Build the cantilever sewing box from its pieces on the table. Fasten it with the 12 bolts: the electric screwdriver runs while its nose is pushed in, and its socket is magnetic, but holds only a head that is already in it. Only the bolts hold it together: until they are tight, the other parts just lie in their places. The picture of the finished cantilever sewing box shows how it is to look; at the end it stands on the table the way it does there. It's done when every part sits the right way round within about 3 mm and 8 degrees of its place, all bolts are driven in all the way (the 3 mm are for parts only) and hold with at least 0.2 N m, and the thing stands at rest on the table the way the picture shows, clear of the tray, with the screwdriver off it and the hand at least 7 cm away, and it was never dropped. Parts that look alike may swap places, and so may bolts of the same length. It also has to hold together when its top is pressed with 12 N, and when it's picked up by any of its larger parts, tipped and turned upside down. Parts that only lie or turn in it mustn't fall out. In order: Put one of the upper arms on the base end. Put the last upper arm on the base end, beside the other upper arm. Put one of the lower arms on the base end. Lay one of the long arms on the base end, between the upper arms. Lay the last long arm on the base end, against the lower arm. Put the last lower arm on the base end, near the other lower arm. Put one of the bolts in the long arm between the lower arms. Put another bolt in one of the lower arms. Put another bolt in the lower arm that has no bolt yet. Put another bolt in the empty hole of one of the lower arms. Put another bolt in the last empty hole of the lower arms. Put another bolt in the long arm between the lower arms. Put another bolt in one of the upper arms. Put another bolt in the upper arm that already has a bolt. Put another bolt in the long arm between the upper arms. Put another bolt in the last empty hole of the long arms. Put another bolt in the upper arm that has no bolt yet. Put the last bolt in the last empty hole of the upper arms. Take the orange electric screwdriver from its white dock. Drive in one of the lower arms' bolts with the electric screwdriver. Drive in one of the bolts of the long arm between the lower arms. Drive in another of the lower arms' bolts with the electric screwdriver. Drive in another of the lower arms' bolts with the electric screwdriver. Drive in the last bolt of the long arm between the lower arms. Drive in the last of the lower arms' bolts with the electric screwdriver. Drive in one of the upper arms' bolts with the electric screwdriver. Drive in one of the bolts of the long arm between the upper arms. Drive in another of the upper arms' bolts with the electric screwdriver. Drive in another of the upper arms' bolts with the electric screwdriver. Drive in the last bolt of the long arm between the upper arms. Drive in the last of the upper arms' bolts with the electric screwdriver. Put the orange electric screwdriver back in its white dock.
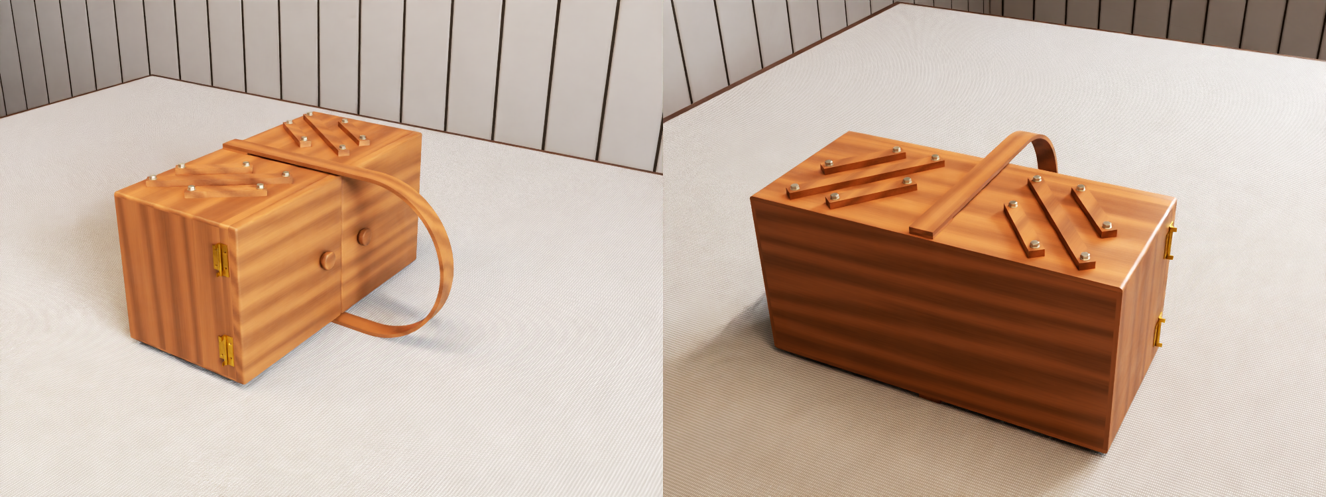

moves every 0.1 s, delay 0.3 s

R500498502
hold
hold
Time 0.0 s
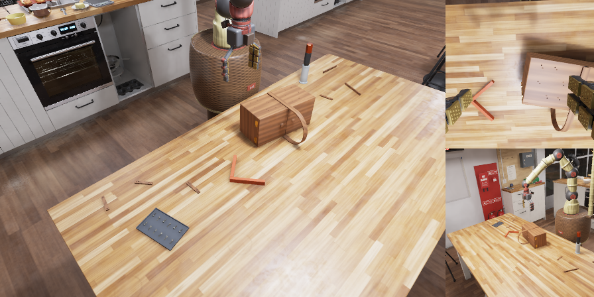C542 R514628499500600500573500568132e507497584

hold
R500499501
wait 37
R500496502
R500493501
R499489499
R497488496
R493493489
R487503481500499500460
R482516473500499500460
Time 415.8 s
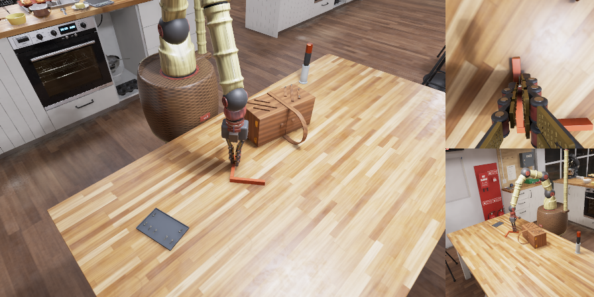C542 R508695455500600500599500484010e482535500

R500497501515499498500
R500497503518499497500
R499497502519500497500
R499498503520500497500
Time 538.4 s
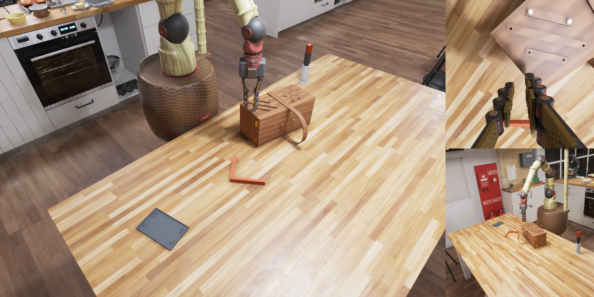C542 R522655487500600494599499489017e471508539

R458517458500506501500
R458516457500505500500
R459517457500505500500
R460516458500506501500
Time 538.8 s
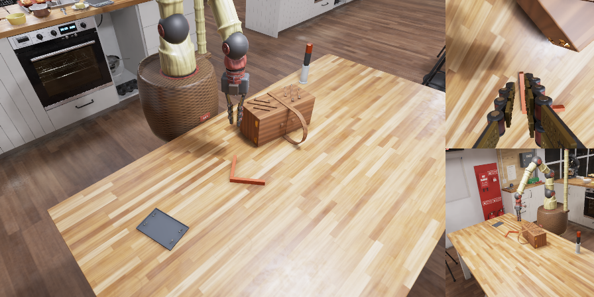C542 R506661471500600495598499482014e469511528

R461514458500506501500
R461513458500506501500
R461513457499506501500
R460514458499505501500
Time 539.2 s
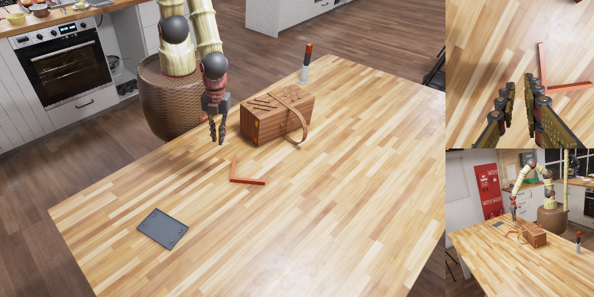C542 R490668453500600497597499474014e465516515

R459514460500505501500
R459515462500506500500
R460516463499506500500
R460516462499506501500
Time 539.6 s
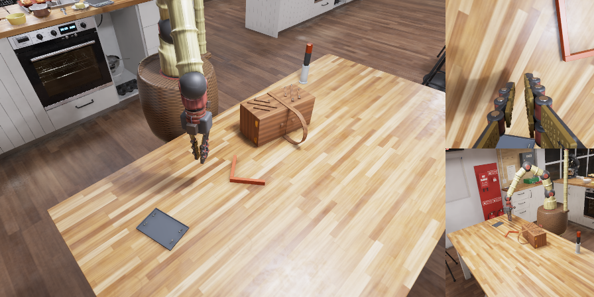C542 R472674434500600498594500466015e458525498

R460514459500505501500
R461514457500505501500
R463515458499506501500
R466516461499506501500
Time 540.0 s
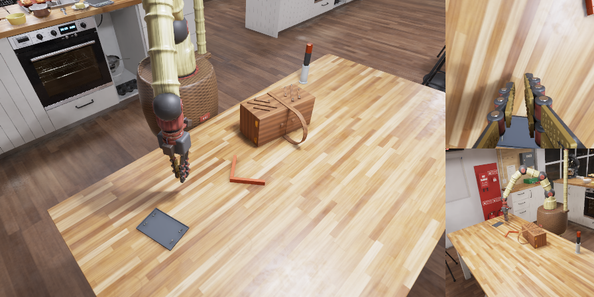C542 R456681418500600500591500458015e450535486

R470518466499505501500
R477518474499503501500
R486517484
R493512492
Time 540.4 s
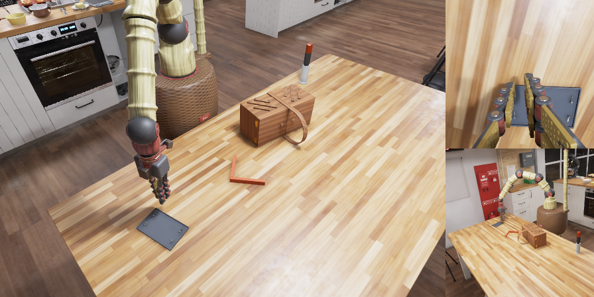C542 R443687403500600500588500452015e444544477

R498509498499501500500
R499505501
hold
hold
